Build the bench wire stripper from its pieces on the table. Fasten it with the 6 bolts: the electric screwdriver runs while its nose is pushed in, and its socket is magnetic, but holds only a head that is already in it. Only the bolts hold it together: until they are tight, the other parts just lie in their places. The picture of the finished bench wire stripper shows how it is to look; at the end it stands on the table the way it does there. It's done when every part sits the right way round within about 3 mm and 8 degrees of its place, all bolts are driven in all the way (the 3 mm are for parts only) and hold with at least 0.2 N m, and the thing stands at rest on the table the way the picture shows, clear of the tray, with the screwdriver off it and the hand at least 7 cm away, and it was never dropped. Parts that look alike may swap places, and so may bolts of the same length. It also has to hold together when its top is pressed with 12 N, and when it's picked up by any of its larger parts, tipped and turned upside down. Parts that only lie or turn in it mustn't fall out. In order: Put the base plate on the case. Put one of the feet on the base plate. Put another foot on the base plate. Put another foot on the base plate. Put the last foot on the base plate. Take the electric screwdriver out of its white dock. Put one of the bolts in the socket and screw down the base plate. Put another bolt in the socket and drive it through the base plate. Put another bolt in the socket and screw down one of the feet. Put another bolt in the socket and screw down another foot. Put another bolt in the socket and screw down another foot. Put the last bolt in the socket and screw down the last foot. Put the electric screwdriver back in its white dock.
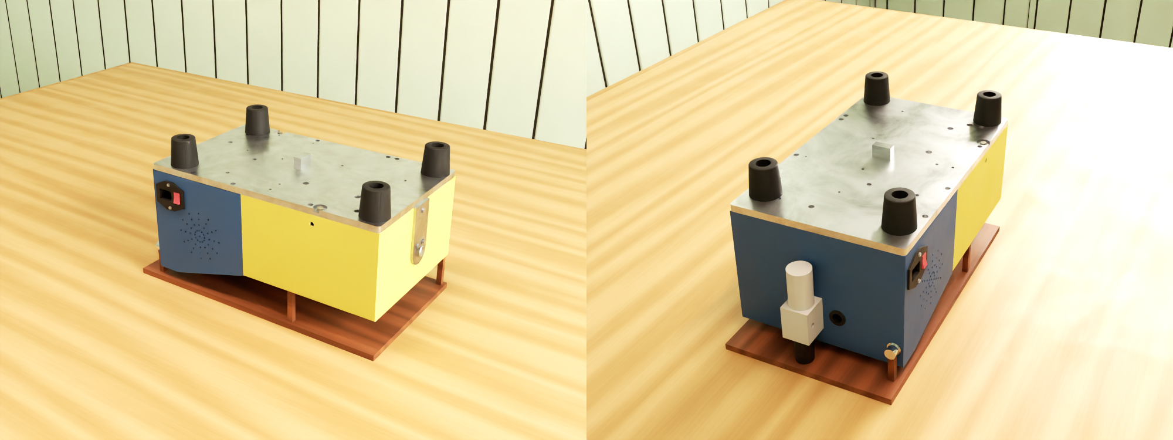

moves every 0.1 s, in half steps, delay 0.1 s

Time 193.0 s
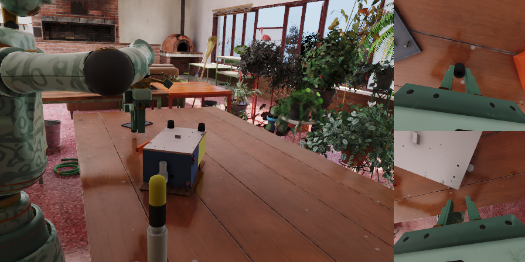C517 R458567466500600501539501408030e457516394 L428605600501600500536500407024e357539610

L487454439501536502500
L484456421501546502500
L481460411500552500500
L479462407498554501500
L479464407498556501500
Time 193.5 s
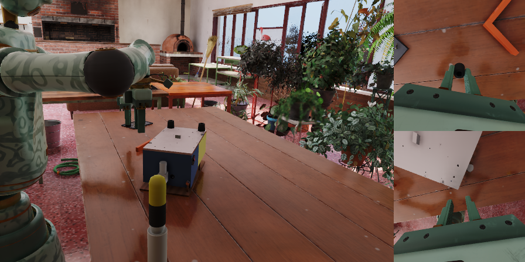C517 R458567466500600501539501408030e457516394 L423593579501600501494501400024e358533610

L479464407498556501500
L479462407498556501500
L479460407498554501500
L481462406499554503500
L482462408500556500500
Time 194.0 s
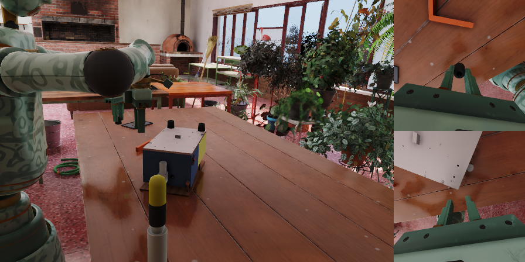C517 R458567466500600501539501408030e457516394 L418585558501600500451500413024e365530609

L483464414500552500500
L483468423498544501500
L487478439498534501500
L492484459498524501500
L495492478500514500500
